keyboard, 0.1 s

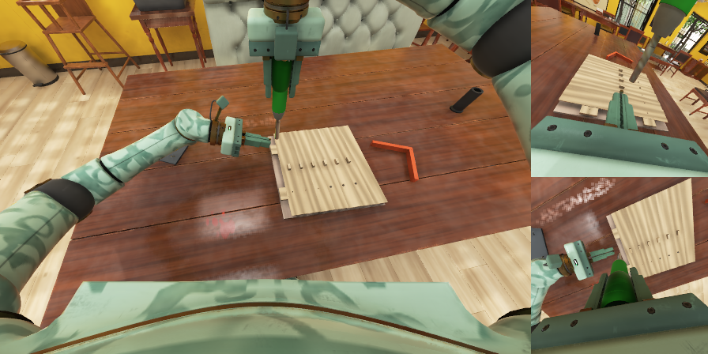R 30 224 335, 1 100 -1, 100 -1 0, 37. L 1 393 343, 96 28 0, 5 -15 -99, 2. Base. Head 0 60. Camera 499, 0 87 50, 100 0 0

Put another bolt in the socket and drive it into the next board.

R> x17 L> d4 r1 s1 i2 e1 l1 x1
